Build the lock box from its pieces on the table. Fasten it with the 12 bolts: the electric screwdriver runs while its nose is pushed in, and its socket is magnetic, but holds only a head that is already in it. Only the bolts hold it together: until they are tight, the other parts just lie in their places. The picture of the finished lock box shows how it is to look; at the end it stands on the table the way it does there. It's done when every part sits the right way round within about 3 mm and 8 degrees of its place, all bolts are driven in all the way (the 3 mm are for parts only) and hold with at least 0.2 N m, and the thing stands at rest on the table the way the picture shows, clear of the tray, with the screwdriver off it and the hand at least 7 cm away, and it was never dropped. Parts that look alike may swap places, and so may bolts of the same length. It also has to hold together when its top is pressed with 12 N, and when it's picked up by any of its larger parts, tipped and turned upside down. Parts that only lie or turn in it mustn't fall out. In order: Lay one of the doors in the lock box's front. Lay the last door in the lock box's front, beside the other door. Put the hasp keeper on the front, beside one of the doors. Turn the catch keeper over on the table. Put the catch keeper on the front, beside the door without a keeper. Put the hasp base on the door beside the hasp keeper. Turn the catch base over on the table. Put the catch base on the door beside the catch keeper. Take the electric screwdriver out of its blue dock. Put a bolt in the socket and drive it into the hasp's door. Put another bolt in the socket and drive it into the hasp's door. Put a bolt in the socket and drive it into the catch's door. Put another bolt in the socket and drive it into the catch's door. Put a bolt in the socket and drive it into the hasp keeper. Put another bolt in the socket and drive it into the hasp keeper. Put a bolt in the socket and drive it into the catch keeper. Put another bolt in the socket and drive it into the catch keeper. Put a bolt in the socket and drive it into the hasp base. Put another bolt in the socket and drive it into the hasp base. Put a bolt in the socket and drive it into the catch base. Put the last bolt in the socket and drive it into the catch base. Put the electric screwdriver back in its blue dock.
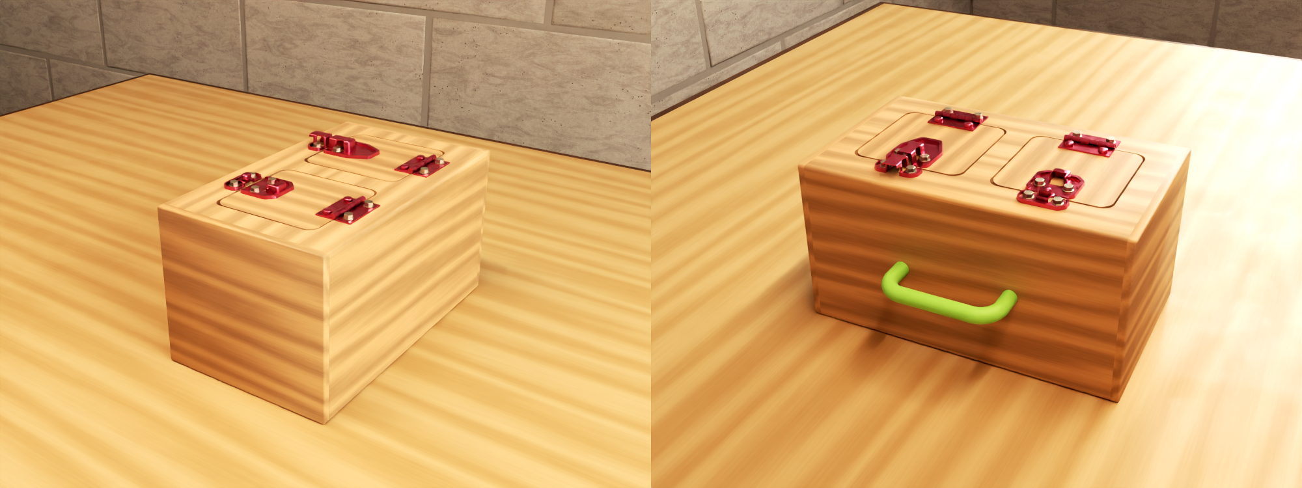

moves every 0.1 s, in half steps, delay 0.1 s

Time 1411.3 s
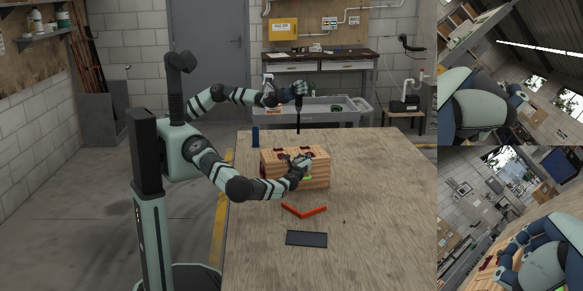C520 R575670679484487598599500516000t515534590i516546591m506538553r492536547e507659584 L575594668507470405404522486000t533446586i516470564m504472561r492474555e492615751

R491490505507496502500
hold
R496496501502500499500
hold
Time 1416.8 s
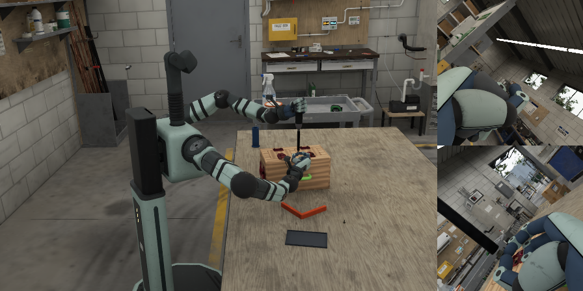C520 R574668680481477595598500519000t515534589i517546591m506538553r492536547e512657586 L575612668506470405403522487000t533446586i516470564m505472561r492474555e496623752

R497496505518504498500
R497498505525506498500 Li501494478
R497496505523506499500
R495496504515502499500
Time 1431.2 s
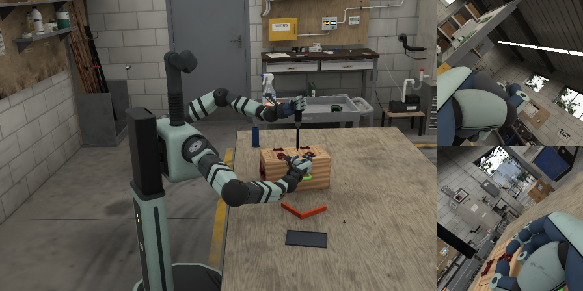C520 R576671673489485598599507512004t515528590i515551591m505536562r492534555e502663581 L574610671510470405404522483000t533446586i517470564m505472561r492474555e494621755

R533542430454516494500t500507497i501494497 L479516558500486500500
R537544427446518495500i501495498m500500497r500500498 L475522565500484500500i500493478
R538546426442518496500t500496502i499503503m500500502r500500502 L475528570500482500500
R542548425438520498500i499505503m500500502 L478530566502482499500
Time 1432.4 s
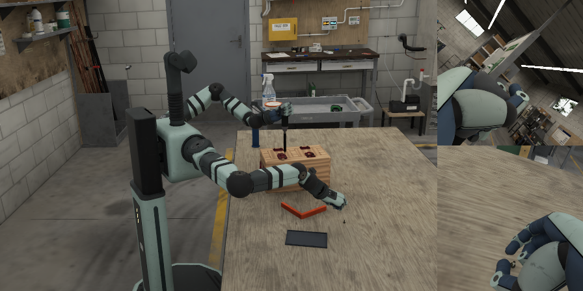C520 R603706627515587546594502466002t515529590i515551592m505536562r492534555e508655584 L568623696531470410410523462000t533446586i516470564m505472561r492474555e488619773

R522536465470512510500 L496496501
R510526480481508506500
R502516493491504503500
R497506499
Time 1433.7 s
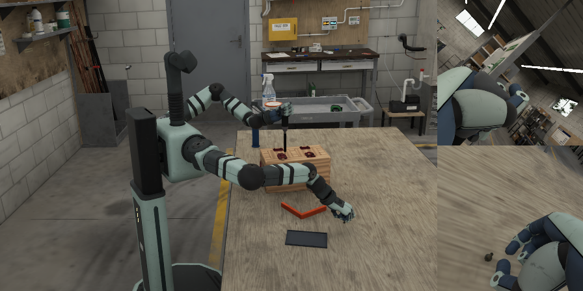C520 R608715620512596527591501459002t515529590i515551592m505536562r492534555e518651590 L568623696531470410410523462000t533446586i517470564m504472561r492474555e488619773

hold
hold
hold
hold
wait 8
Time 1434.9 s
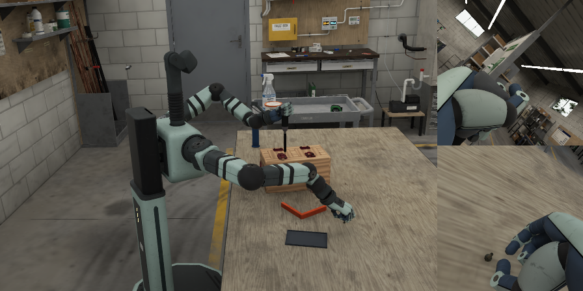C520 R608715620512596527591501459002t515529590i515551592m505536562r492534555e518651590 L568623696531470410410523462000t533446586i517470564m504472561r493474555e488619773

Lr502489487
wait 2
Lr501489487
hold
L496500499m501490484
L496502499
L496506499
L496508499
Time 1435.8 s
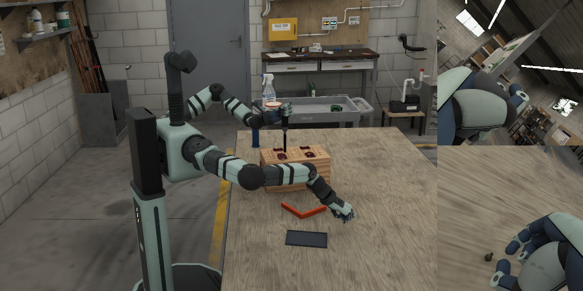C520 R608715620512596527591501459002t515529590i515551592m505536562r492534555e518651590 L568624696531470410410523462000t533446586i517470564m505472561r493474555e488619772

L496506499
L497502499
hold
hold
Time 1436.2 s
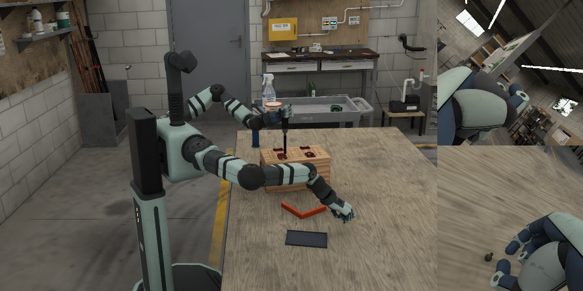C520 R608715620512596527591501459002t515529590i515551592m505536562r492534555e518651590 L568625695531470410410523462000t533446586i517470564m505472561r493474555e489620772

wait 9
Li500493479
hold
hold
hold
hold
Lr500489487
hold
Lm500490484
hold
Lt495490494
hold
hold
hold
hold
hold
hold
L494498502i501494479
Lt496490494
L494500502r501489487
L494500500
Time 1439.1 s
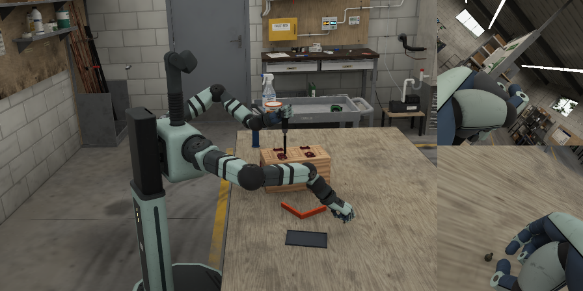C520 R608715620512596527591501459002t515529590i515551592m505536562r492534555e518651590 L567626695531470410410523462000t532446586i517470564m504472561r492474555e489620772

L494502500
L494502502
L494502502
L496502501
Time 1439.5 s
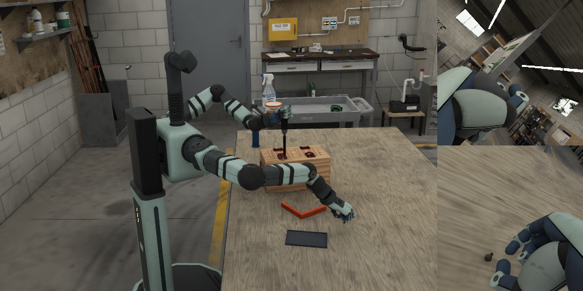C520 R608715620512596527591501459002t515529590i515551592m505536562r492534555e518651590 L567626695531470410410523462000t532446586i517470564m504472561r492474555e489621772

hold
L496500499
hold
Lm501490485
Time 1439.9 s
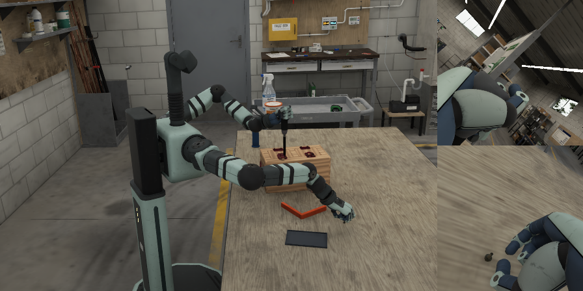C520 R608715620512596527591501459002t515529590i515551592m505536562r492534555e518651590 L567627695531470410410523462000t532446586i517470564m504472561r492474555e489621772

Lt497490494
hold
hold
hold
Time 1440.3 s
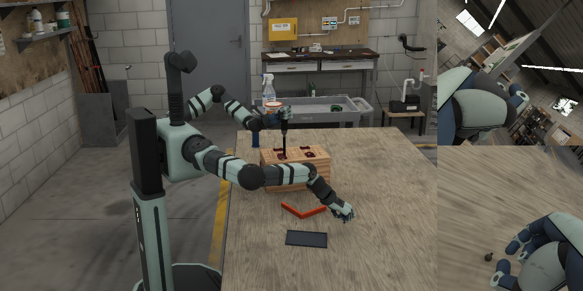C520 R608715620512596527591501459002t515529590i515551592m505536562r492534555e518651590 L567627695531470410410523462000t533446586i517470564m505472561r492474555e489621772

hold
hold
hold
hold
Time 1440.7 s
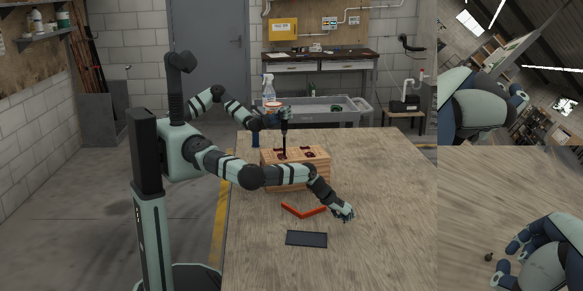C520 R608715620512596527591501459002t515529590i515551592m505536562r492534555e518651590 L567627695531470410410523462000t533447586i517470564m505472561r492474555e489621772

Lt495490494
hold
hold
hold
L496498501
hold
hold
hold
hold
Lm500490484
hold
Lt496490494r501489486
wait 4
Li500493479
L498500501
hold
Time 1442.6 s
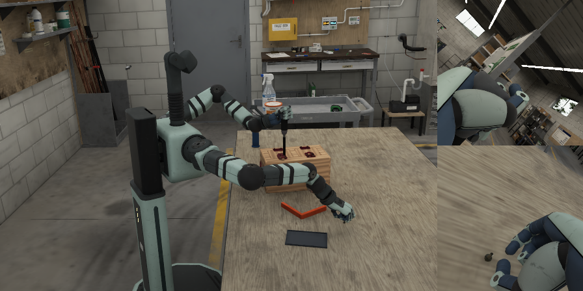C520 R608715620512596527591501459002t515529590i515551592m505536562r492534555e518651590 L567627695531470410410523462000t533446586i517470564m504472561r492474555e489621772

L498502501m501490484
L498504501
L498506501
L498510501
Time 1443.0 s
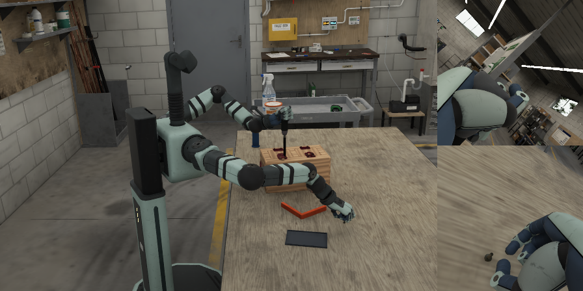C520 R608715620512596527591500459002t515529590i515551592m505536562r492534555e518651590 L567628695531470410410523462000t533446586i516470564m505472561r492474555e490622772

L497512499
L498512501
L498510501
L500510500
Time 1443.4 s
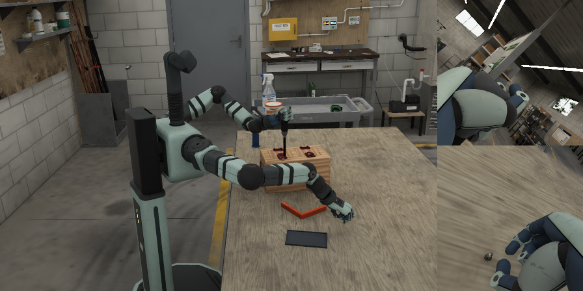C520 R608714620512596527591500459002t515529590i515551592m505536562r492534555e518651590 L567629695531470410410523462000t533446586i516470564m505472561r492474555e490622772

R498498501
L499510503
hold
hold
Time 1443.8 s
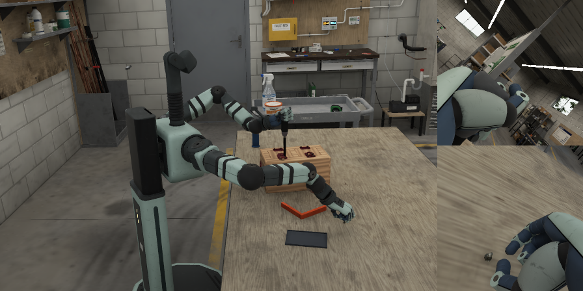C520 R608715619512596527591500459002t515529590i515551592m505536562r492534555e518651590 L567629695531471410410523462000t533446586i516470564m505472561r492474555e490622772

hold
hold
L498510501
Li501494479
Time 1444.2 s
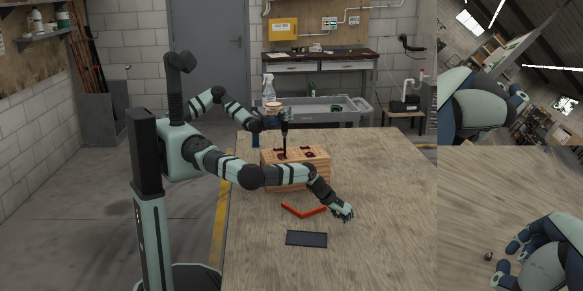C520 R608715619512596527591500459002t515529590i515551592m505536562r492534555e518651590 L567629695531470410410523462000t533446586i516470564m505472561r492474555e490622772

hold
hold
hold
L498508501
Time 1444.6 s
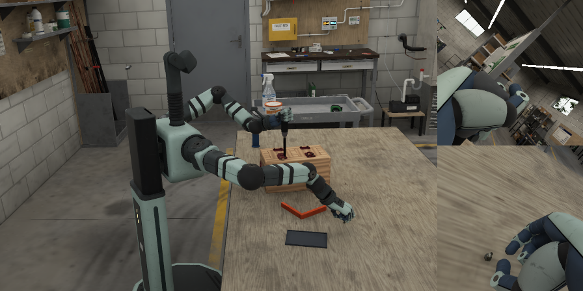C520 R608715619512596527591500459002t515529590i515551592m505536562r492534555e518651590 L567629695531471410410523462000t533446586i517470564m505472561r493474555e490623772

L498510501
Lm500490484
hold
hold
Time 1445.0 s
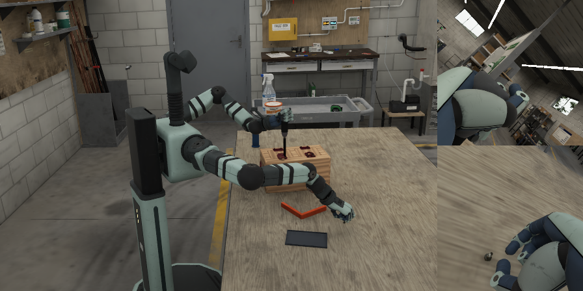C520 R608714619512596527591500459002t515529590i515551592m505536562r492534555e518651590 L567630695531471409410523462000t533446586i517470564m505472561r493474555e490623772

hold
hold
L496510501
hold
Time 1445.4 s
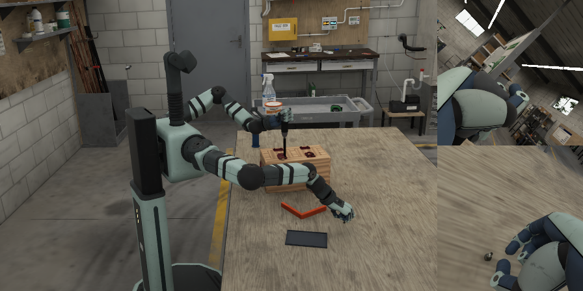C520 R608715619512596527591500459002t515529590i515551592m505536562r492534555e518651590 L567630695531471409410523462000t533446586i517470564m505472561r493474555e491623772

hold
hold
hold
L499510503
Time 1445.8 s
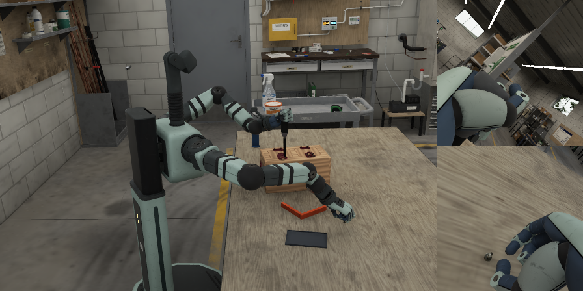C520 R608714619512596527591500459002t515529590i515551592m505536562r492534555e518651590 L567630695531471409411523462000t533446586i517470564m505472561r493474555e491623772

Lr500490486
hold
hold
hold
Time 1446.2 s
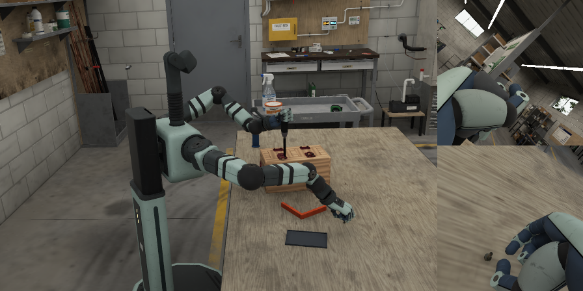C520 R608714619512596527591500459002t515529590i515551592m505536562r492534555e518651590 L567630695531471409410523462000t533446586i517470564m505472561r492474555e491623772

Li500493479
hold
hold
hold
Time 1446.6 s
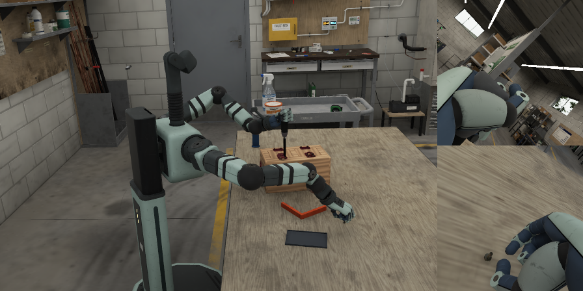C520 R608714619512596527591500459002t515529590i515551592m505536562r492534555e518651590 L567630695531471409410523462000t533446586i516470564m504472561r492474555e491623772

hold
hold
hold
hold
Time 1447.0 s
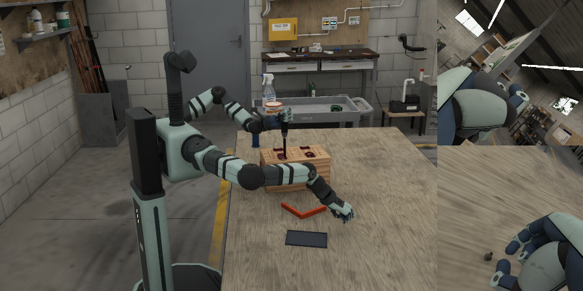C520 R608714619512596527591500459002t515529590i515551592m505536562r492534555e518651590 L567630695531471409410523462000t533446586i516470564m504472561r492474555e491623772

hold
hold
hold
hold
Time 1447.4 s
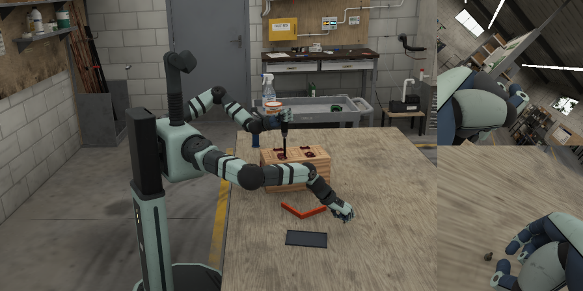C520 R608714619512596527591500459002t515529590i515551592m505536562r492534555e518651590 L567630695531471409410523462000t533446586i516470564m504472561r492474555e491623772

hold
hold
hold
hold
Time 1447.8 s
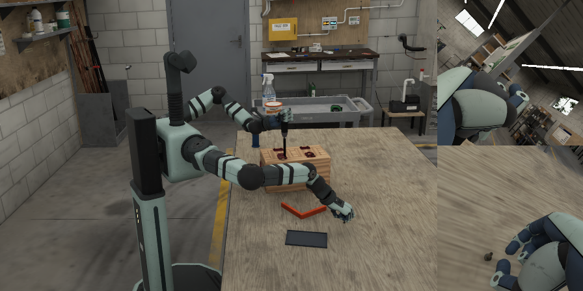C520 R608714619512596527591500459002t515529590i515551592m505536562r492534555e518651590 L567630695531471409410523462000t533446586i516470564m504472561r492474555e491623772

hold
hold
hold
hold
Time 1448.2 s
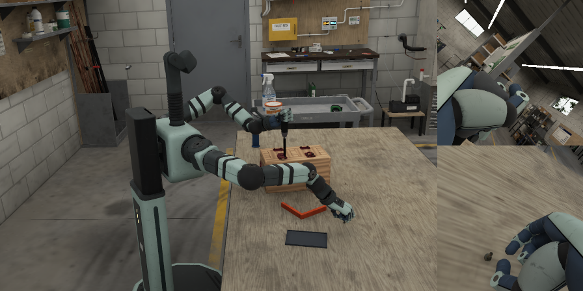C520 R608714619512596527591500459002t515529590i515551592m505536562r492534555e518651590 L567630695531471409410523462000t533446586i516470564m504472561r492474555e491623772

hold
hold
hold
Lr501489486
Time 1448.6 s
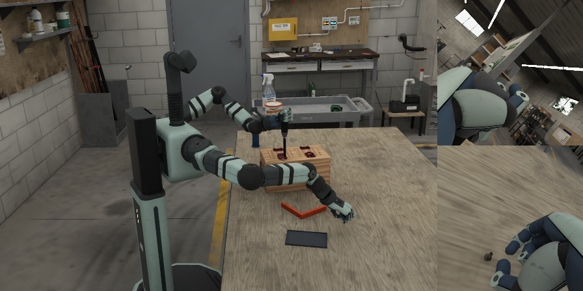C520 R608714619512596527591500459002t515529590i515551592m505536562r492534555e518651590 L567630695531471409410523462000t533446586i516470564m504472561r492474555e491623772

Li501494479
hold
hold
hold
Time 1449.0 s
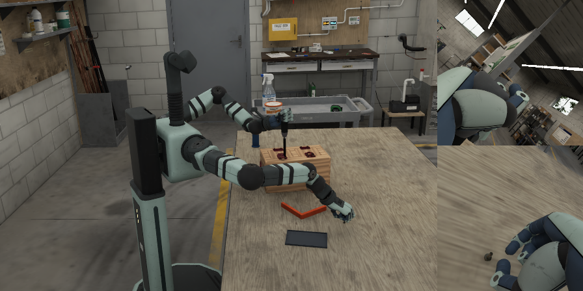C520 R608714619512596527591500459002t515529590i515551592m505536562r492534555e518651590 L567630695531471409410523462000t533446586i517470564m505472561r492474555e491623772

hold
hold
Lm501490484
hold
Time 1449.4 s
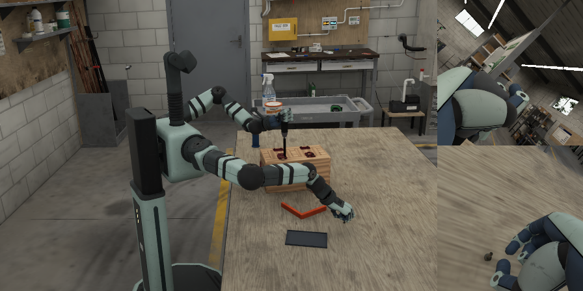C520 R608714619512596527591500459002t515529590i515551592m505536562r492534555e518651590 L567630695531471409410523462000t533446586i517470564m505472561r492474555e491623772

hold
hold
hold
hold
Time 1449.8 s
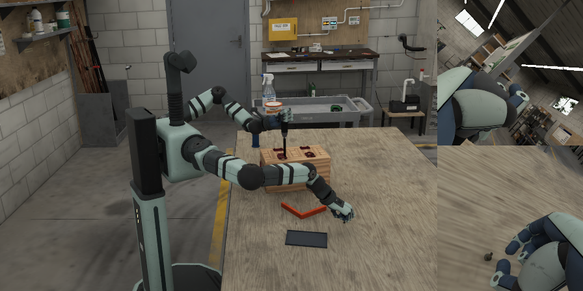C520 R608714619512596527591500459002t515529590i515551592m505536562r492534555e518651590 L567630695531471409410523462000t533446586i517470564m505472561r492474555e491623772

hold
hold
hold
hold
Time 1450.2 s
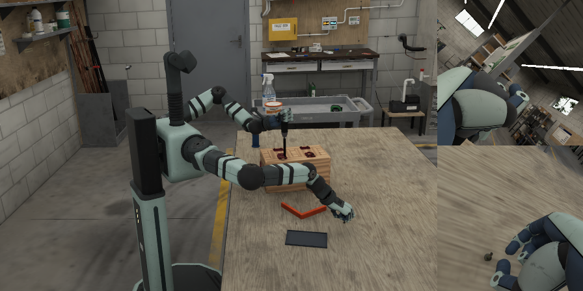C520 R608714619512596527591500459002t515529590i515551592m505536562r492534555e518651590 L567630695531471409410523462000t533446586i517470564m505472561r492474555e491623772

hold
hold
Lm500490484
Li500493479
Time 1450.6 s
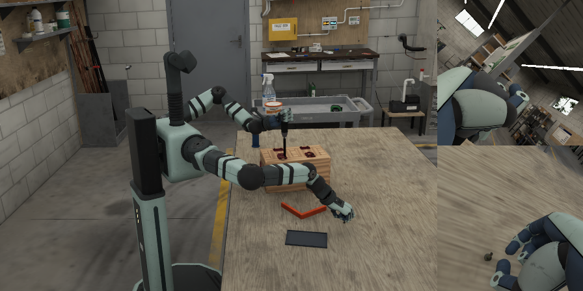C520 R608714619512596527591500459002t515529590i515551592m505536562r492534555e518651590 L567630695531471409410523462000t533446586i517470564m505472561r492474555e491623772

hold
hold
hold
hold
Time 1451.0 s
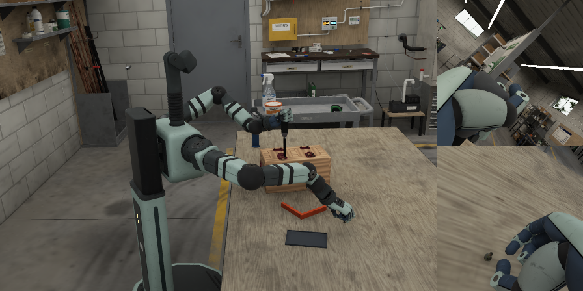C520 R608714619512596527591500459002t515529590i515551592m505536562r492534555e518651590 L567630695531471409410523462000t533446586i516470564m505472561r492474555e491623772

hold
hold
hold
hold
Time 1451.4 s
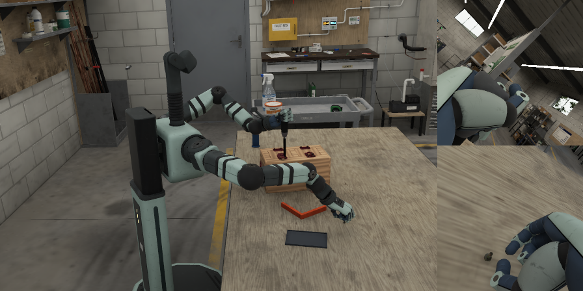C520 R608714619512596527591500459002t515529590i515551592m505536562r492534555e518651590 L567630695531471409410523462000t533446586i516470564m505472561r492474555e491623772

L499508503
L499504503
L497500505
L497494505
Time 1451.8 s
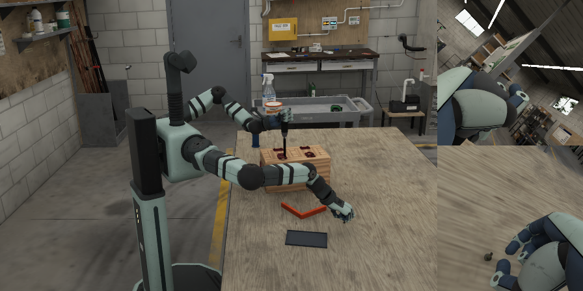C520 R608715619512596527591500459002t515529590i515551592m505536562r492534555e518651590 L567630695531471409410523462000t533446586i516470564m505472561r492474555e490622772

L497490505
L497486503
L495474504
L494464502
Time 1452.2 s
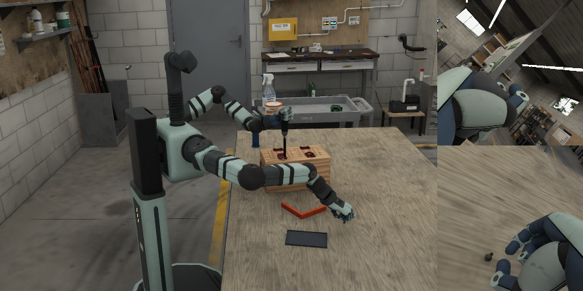C520 R608715619511596527591501459002t515529590i515551592m505536562r492534555e518651590 L568628696531470410410522462000t533446586i516470564m505472561r492474555e490622772

L494464500
L496466499
L496472501
L496480501
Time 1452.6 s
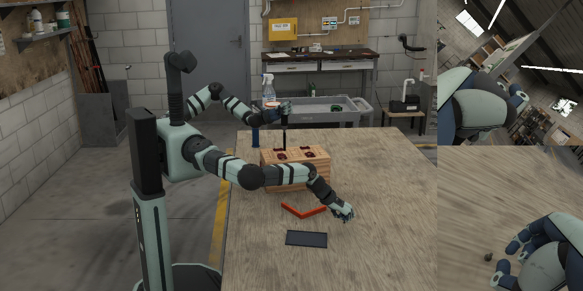C520 R608714619512596527591500459002t515529590i515551592m505536562r492534555e518651590 L567621696531470410410523462000t533446586i516470564m505472561r492474555e487617773

hold
hold
hold
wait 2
Li501494479
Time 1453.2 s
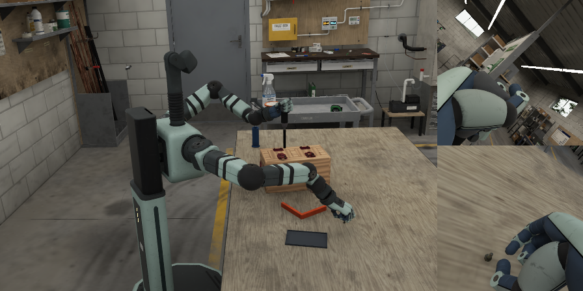C520 R608715619512596527591501459002t515529590i515551592m505536562r492534555e518651590 L567619696531470410410523462000t533446586i516470564m505472561r492474555e486616773

Rt500497504i499503504
Rt500488511i498516513
Rt499474514i496530513
Rt499469509i499530507
Rt498473503i500522500
Rt499485499
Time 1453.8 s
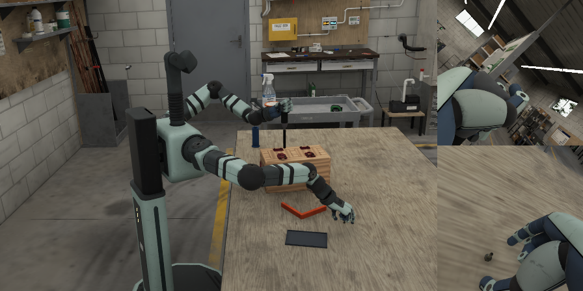C520 R608715619512596527591501459046t514501605i512582605m505536562r492534555e518651590 L567619696531470410410523462000t533446586i517470564m505472561r492474555e486616773

hold
Rt499497499
hold
hold
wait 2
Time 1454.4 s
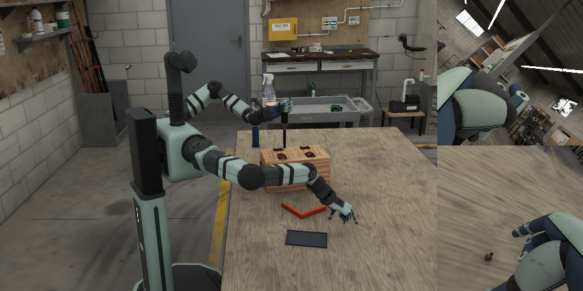C520 R608715619512596527591501459061t512490603i512589604m505536562r492534555e518651590 L567619696531470410410523462000t533446586i517470564m505472561r492474555e486616773

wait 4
R498494501 Lr500489487
R500488500498498501500t500506501i500495501
R510482499492494503500t500509501i500491501
R521480495485490505500t500512501i500489501
R537482492475484508500t500511500i500489500 Li500493479
